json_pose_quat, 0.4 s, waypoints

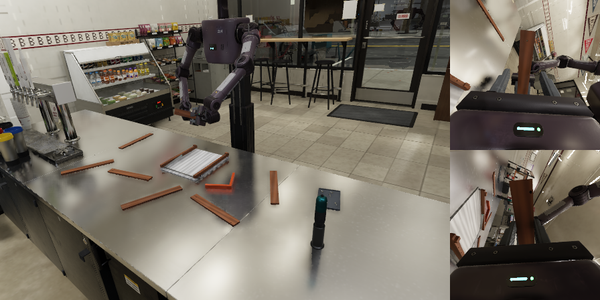R 348 11 181, 27 95 15, -45 -2 89, 37. L 484 63 250, -27 -95 -16, -45 -2 89, 62. Base. Camera 1641 1214 751, -71 -57 -42, -60 80 -6
{"right": {"position": [0.348, 0.011, 0.181], "rotation": [0.265, -0.054, 0.649, 0.711], "gripper": 0.037}, "left": {"position": [0.484, 0.063, 0.250], "rotation": [0.646, 0.714, -0.266, 0.051], "gripper": 0.062}, "base": [0.000, 0.000, 0.000]}

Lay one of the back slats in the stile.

{"right": {"position": [0.347, 0.011, 0.181], "gripper": 0.027}, "left": {"position": [0.483, 0.059, 0.250], "rotation": [0.648, 0.713, -0.263, 0.053], "gripper": 0.065}, "base": [0.000, 0.000, -0.001]}
